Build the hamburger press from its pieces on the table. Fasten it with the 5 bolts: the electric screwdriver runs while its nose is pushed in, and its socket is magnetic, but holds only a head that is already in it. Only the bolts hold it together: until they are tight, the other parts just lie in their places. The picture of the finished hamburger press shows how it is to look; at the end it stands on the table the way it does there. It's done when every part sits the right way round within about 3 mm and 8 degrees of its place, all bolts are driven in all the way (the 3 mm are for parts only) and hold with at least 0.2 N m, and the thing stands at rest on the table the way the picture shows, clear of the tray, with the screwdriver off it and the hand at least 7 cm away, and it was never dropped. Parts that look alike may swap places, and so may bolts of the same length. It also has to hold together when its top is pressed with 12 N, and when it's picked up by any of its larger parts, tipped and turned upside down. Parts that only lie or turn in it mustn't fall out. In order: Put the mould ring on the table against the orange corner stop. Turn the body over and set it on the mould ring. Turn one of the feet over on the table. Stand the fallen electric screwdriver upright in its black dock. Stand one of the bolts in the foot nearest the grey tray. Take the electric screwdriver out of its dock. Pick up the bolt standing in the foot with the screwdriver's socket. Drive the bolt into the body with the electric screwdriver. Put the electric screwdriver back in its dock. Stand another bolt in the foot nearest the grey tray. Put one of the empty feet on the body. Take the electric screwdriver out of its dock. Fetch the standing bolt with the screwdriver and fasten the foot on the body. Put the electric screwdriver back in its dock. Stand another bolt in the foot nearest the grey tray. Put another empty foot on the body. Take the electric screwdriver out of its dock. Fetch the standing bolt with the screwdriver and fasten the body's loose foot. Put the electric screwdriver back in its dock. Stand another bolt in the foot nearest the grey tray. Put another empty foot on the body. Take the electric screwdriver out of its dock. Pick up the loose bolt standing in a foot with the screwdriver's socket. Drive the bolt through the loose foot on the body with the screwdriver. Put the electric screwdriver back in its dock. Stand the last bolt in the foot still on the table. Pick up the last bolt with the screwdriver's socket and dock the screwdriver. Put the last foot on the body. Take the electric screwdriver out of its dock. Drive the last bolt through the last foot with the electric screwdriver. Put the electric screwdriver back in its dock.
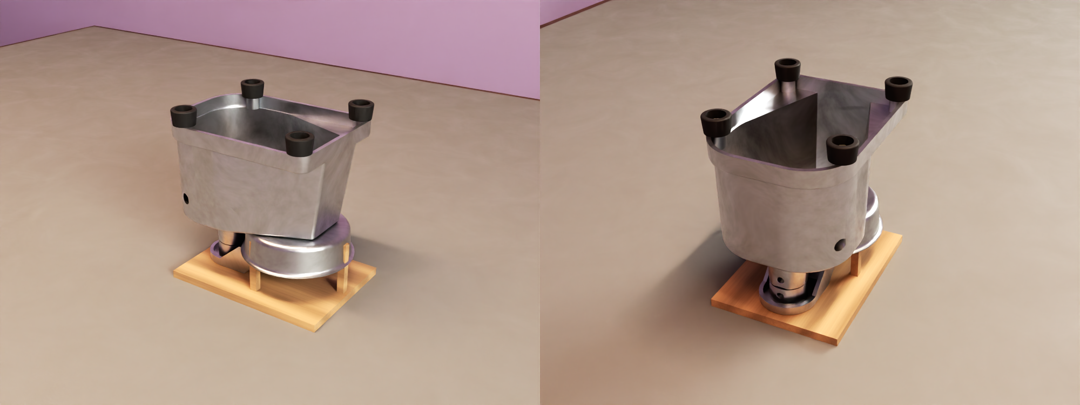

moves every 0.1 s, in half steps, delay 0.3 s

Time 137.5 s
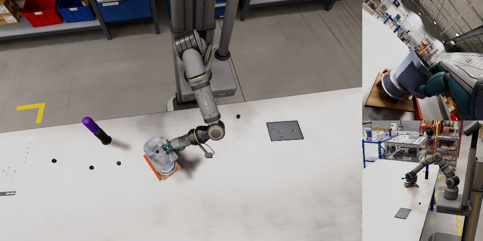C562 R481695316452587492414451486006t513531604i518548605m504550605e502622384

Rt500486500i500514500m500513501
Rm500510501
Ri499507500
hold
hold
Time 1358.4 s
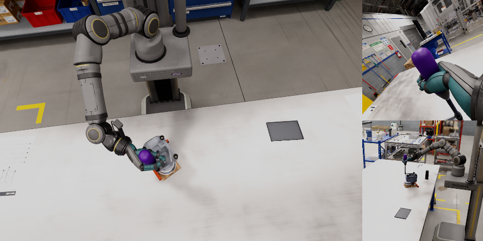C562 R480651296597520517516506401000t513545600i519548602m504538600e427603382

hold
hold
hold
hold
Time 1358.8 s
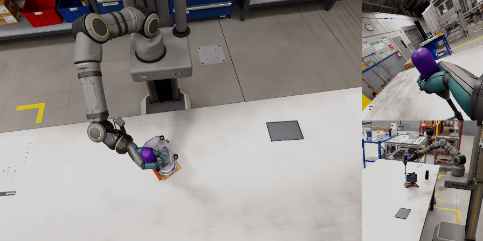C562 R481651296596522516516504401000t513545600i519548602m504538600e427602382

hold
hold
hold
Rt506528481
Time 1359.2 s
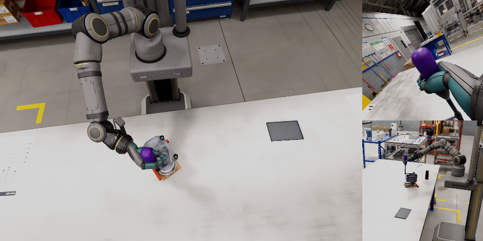C562 R481651296596522516516504401000t513545600i519548602m504538600e427602382

hold
hold
R499508498
hold
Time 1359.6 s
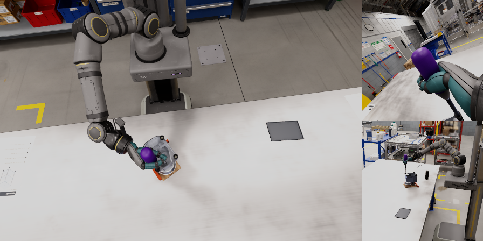C562 R480651296596522516516504401000t513545600i519548602m504538600e427602382

R499510498
hold
hold
hold
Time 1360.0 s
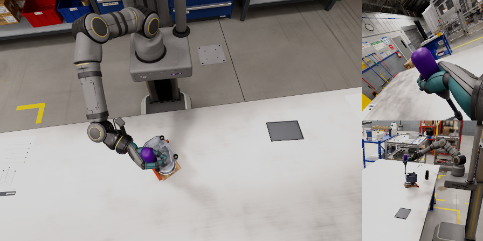C562 R481651296596522517516504401000t513545600i519548602m504538600e427602382

hold
hold
hold
hold
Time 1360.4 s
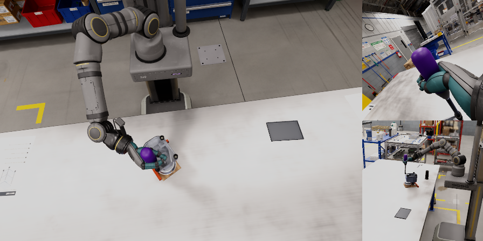C562 R480651296596522516516504401000t513545600i519548602m504538600e427603382

hold
hold
hold
Rm500497499
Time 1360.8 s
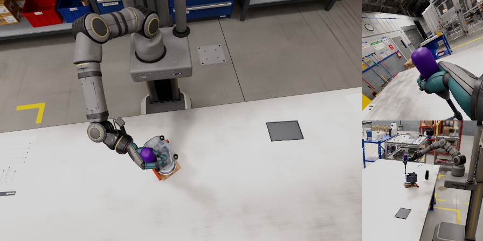C562 R480651296596522516516504401000t513545600i519548602m504538600e427603382

hold
Rt506527481
hold
hold
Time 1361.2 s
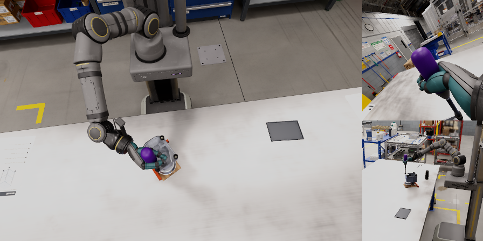C562 R481651296596522516516504401000t513545600i519548602m504538600e427603382

R499504498i498482491
R499498498
R499494498
R499494498t506526482
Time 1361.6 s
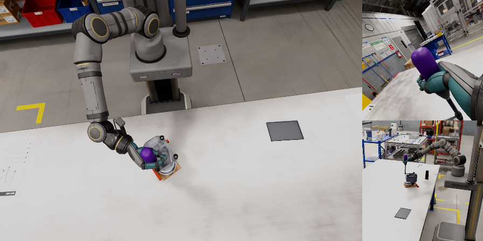C562 R481651296596522516516504401000t513546600i519548602m504538600e427603382

R499496498
hold
R499504498
R499510498499500498500
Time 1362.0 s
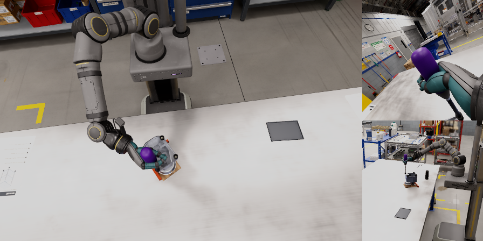C562 R481650296596522517516505401000t513546600i518548603m504538600e427602383

R499516498
R499518498498500496500
R497518499
hold
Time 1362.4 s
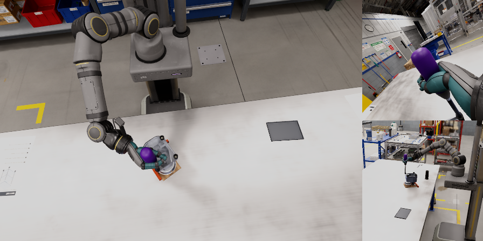C562 R481650296596521516516504401000t513546600i518548603m504538600e427602383

hold
hold
hold
hold
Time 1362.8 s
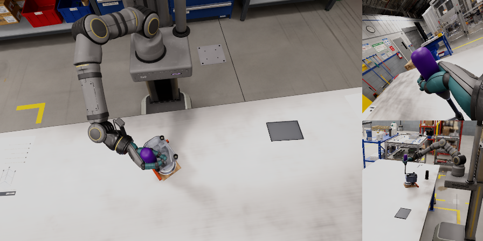C562 R480651296597520516516503401000t513546600i518548603m504538600e427603382

hold
Rm500496498
hold
hold
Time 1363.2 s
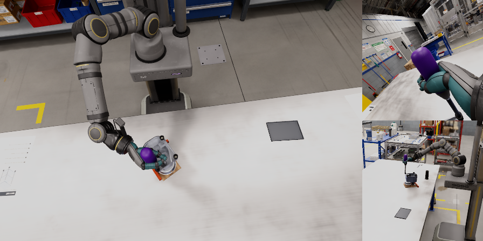C562 R481651296596521516516503401000t513546600i518548603m504538600e427603382

Rm501497499
hold
hold
hold
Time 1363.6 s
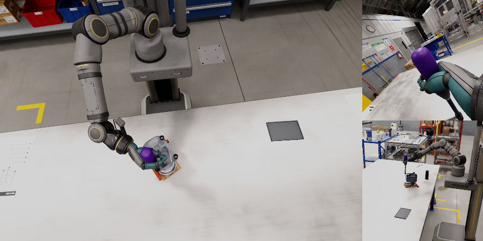C562 R481651296596521516516503401000t512546599i518548603m503537600e427603382

hold
hold
hold
hold
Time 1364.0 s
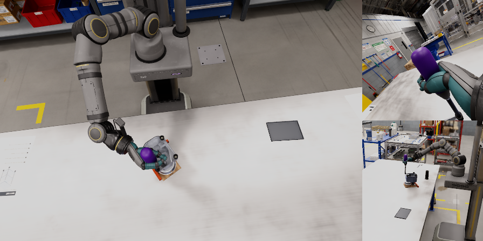C562 R481651296596521516516503401000t512546599i518548603m504537600e427603382

R502512504497500499500
R505512513489500501500
R508514523480500504500
R508514532473500505500
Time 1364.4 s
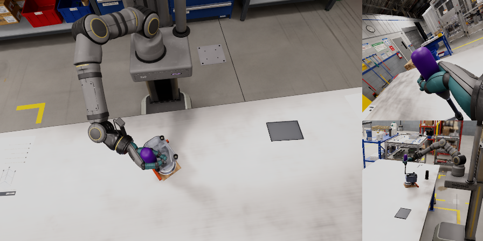C562 R481651296596521516516503401000t512546599i518548603m504537600e427603382

R508516532472500506500
R505516531472500504500
R498514526478500496500
R486512521483498486500
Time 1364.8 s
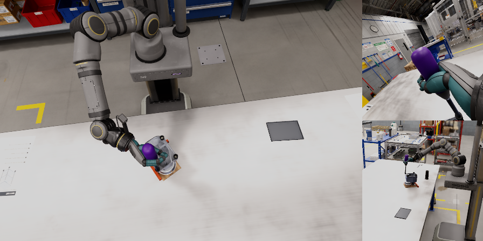C562 R481652299596525514516495401000t512546599i518548603m504537600e425602384

R475508513490498478500
R471504505497496474500
R470502496505496475500
R476502490509496479500
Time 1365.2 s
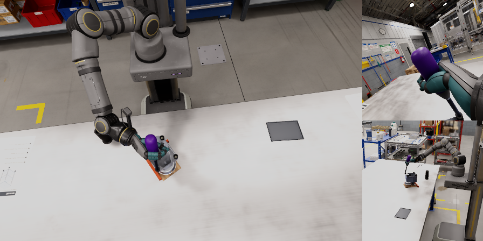C562 R482653304596527510516481403000t512546599i518548603m504537600e421602387

R486504487511498487500
R500504487513500500500
R512506489514500509500
R522508490510502515500m501496498
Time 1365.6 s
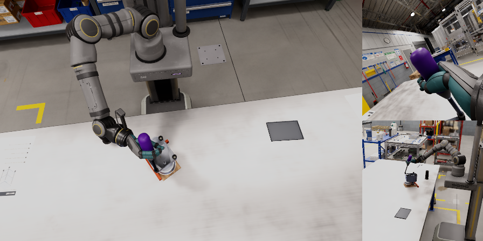C562 R478652304598516512515478404000t512546599i518548603m504538600e419607386

R527510495505502518500
R527512499502502520500
R527514504496500518500m500498500
R523516508492500515500
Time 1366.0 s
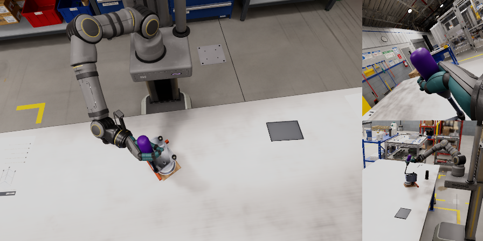C562 R478651303598518512515483403000t513546599i518548603m504538600e420605386

R513514511490500507500
R499510512490500499500
R489508508494498489500
R480506504497496481500
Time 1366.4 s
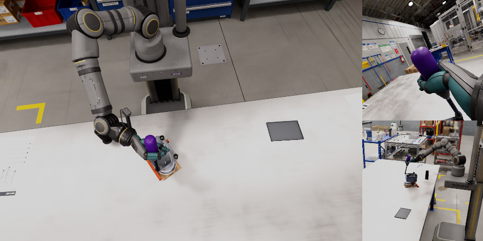C562 R482653303595529511516483403000t514546600i518549603m505537599e422601387

R478504501498496480500
hold
R490506499
hold
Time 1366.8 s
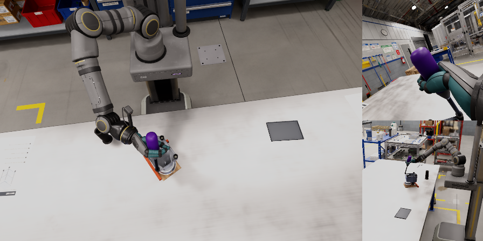C562 R482653305596528510516479404000t513546600i518549603m505537599e421602387

R497508499503500496500
hold
hold
R496506497504500495500
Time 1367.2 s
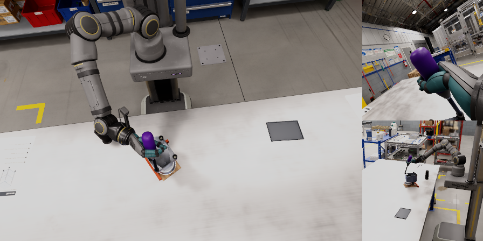C562 R480653305597523510516477404000t513546600i518549603m505537599e419604387

R488506495505498488500
R482504492508498482500m499499501
R478502489510498481500
R483502486513498486500
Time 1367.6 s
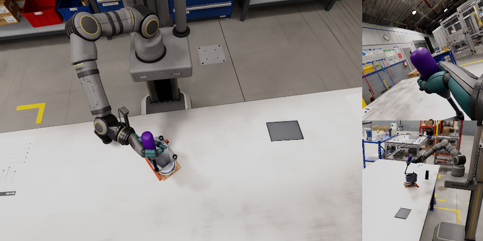C562 R480653305597523510516477404000t513546600i518549603m505537599e419605387

R498504483513498495500t506526482
R512506484513500507500m500500501
R522510490509502513500
R526514497503502519500
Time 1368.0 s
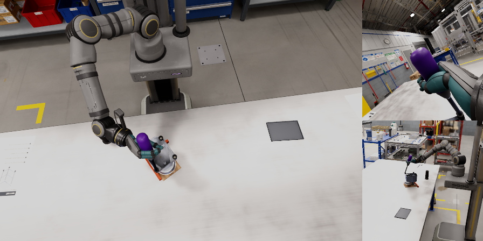C562 R477652304598515512515479403000t512546599i518548603m504536599e418607386

R527518504497502520500
R527520508490502524500
R525524513485502522500
R518524517482502517500
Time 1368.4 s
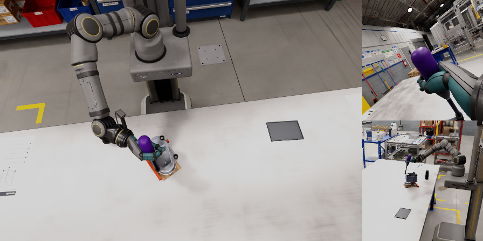C562 R479652303597520512515483403000t512546599i518548603m504537599e420604386

R504518516485500501500
R488512511489498488500
R473508505495496478500
R469506501498496476500i499481490
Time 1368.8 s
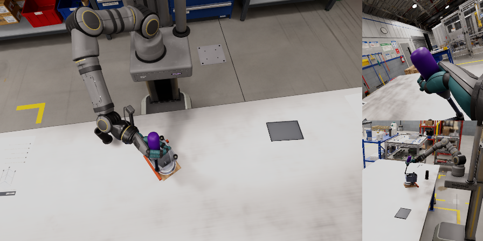C562 R484654305594533509517478404000t512546599i518548603m504537599e421601388

R475506500501496481500
hold
hold
hold
